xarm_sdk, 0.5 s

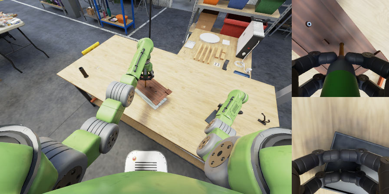R 432 -593 3, -7 -12 -99, -85 53 0, 0, tips 18 -6 130, 18 6 129, -18 7 130, -18 -7 130. L 639 6 212, 1 -1 -100, 1 100 -1, 9, tips 19 13 129, 18 -12 130, -18 -10 130, -18 12 130. Base. Camera 103 -1 778, 55 1 -84, 1 -100 0
right.set_servo_cartesian([431.9, -593.1, 2.9, 179.9, -8.0, -121.9])
right.set_gripper_position(0)
right.move_thumb(18.4, -6.2, 129.6)
right.move_index(18.4, 5.8, 129.5)
right.move_middle(-18.4, 6.7, 130.0)
right.move_ring(-18.4, -7.4, 129.8)
left.set_servo_cartesian([639.1, 5.6, 212.3, -179.3, 0.5, 179.4])
left.set_gripper_position(64)
left.move_thumb(18.8, 13.2, 129.3)
left.move_index(18.4, -12.3, 130.2)
left.move_middle(-18.4, -9.8, 129.5)
left.move_ring(-18.4, 11.9, 129.5)
base.move(0.0, 0.0, 0.0)

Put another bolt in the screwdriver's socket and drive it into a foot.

right.set_servo_cartesian([431.6, -592.8, 0.8, 179.8, -8.1, -121.8])
right.move_thumb(18.4, -4.1, 128.4)
right.move_index(18.4, 1.0, 126.8)
right.move_middle(-18.4, 0.7, 126.1)
right.move_ring(-18.4, -1.3, 126.8)
left.set_servo_cartesian([639.0, 6.0, 208.0, -179.2, 0.4, 179.3])
left.set_gripper_position(0)
left.move_thumb(18.4, 0.0, 119.7)
left.move_index(18.4, 11.5, 112.3)
left.move_middle(-18.4, 12.0, 112.1)
left.move_ring(-18.4, -11.5, 112.4)
base.move(0.1, -0.1, 0.0)
